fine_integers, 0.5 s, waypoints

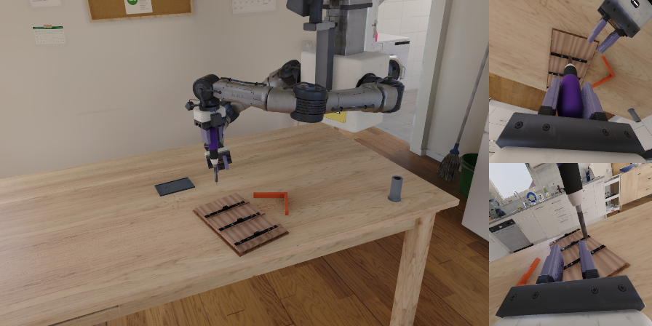R 528 -103 143, 41 91 0, 90 -41 -14, 28. L 590 -47 290, 0 0 -100, -100 -2 0, 34. Base. Camera 1193 999 763, -52 -74 -43, -81 59 -4
52826,-10347,14330,-15510,-8530,-14193,2802,58984,-4683,28997,22337,-21992,0,3399,0,0,0

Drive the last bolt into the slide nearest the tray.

55127,-12406,15708,-17532,-4625,-12877,2802,64351,-1386,23436,22465,-21937,107,145,0,1,0
